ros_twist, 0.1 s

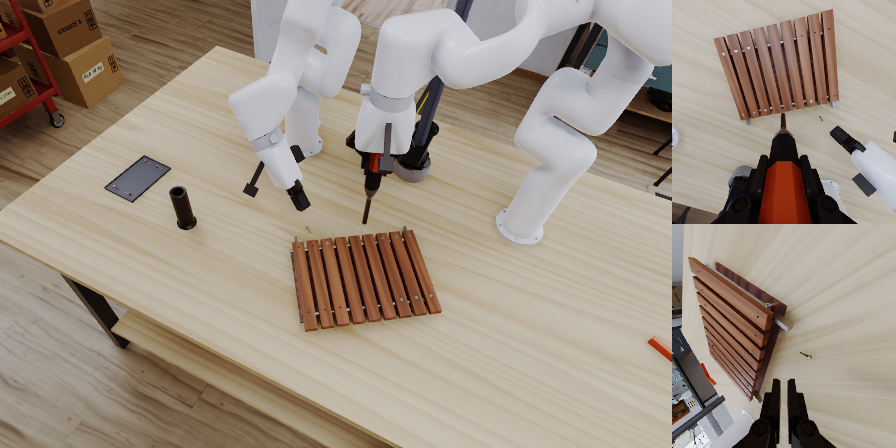R 333 -191 96, 16 61 -78, -45 -65 -61, 7. L 329 -23 295, -1 -1 -100, 40 -92 1, 30. Camera 958 134 887, -59 -21 -78, -42 90 8

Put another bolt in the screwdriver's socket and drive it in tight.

right_twist: {linear: {x: 0.013, y: 0.034, z: -0.005}, angular: {x: -0.22, y: 0.91, z: -1.26}}
right_gripper: {position: 0.008}
left_twist: {linear: {x: 0.000, y: 0.000, z: 0.000}, angular: {x: 0.00, y: 0.00, z: 0.00}}
left_gripper: {position: 0.000}
